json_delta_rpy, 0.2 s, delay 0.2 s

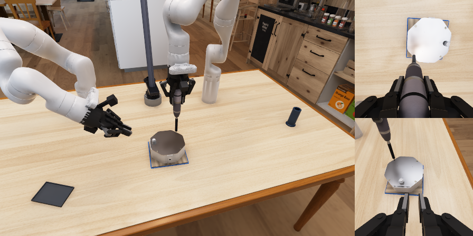R 446 -180 958, 0 76 -65, 100 -2 -2, 15. L 367 34 1002, 0 0 -100, -4 -100 0, 32. Camera 1028 -170 1438, -76 24 -61, 28 96 2

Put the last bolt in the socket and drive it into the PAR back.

{"left": {"position": {"x": 0.5, "y": -0.1, "z": -1.7}, "grip": 0.26}}
